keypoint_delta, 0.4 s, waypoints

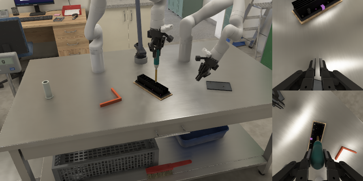R 103 518 1189, 1 100 0, -64 1 -77, 31. L 371 701 1231, -48 88 -1, -3 -1 100, 10. Camera 778, -1 54 84, 100 2 0

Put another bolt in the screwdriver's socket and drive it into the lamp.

R475517491479499476518499523 L501490506553522481573522485
